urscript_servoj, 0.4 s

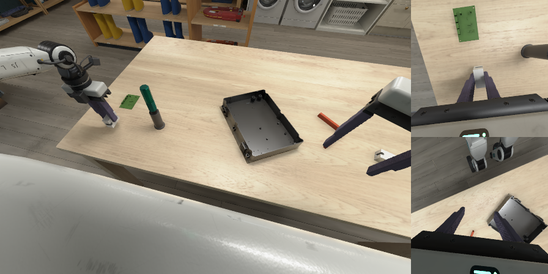R joints 86 65 -72 121 -82 102 -92, 373 -269 234, -1 4 -100, 51 86 3, 88. L joints 90 74 -108 84 -87 72 13, 440 498 66, 0 -2 -100, 5 -100 2, 26. Torso joints 359. Base. Camera 138 17 555, 53 13 -84, 24 -97 0
servoj([1.5058, 1.1301, -1.2550, 2.1154, -1.4294, 1.7722, -1.6013]) # right
rq_move(80) # right
servoj([1.5641, 1.2896, -1.8827, 1.4706, -1.5184, 1.2481, 0.2191]) # left
rq_move(203) # left
set_torso([0.359])
set_base([0.000, 0.000, 0.0000])

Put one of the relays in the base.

servoj([1.5604, 0.9573, -1.2014, 2.0506, -1.3233, 1.7404, -1.2004]) # right
rq_move(92) # right
servoj([1.6223, 1.3287, -1.7923, 1.5987, -1.3861, 1.3530, 0.2736]) # left
rq_move(255) # left
set_base([0.000, 0.000, -0.0001])
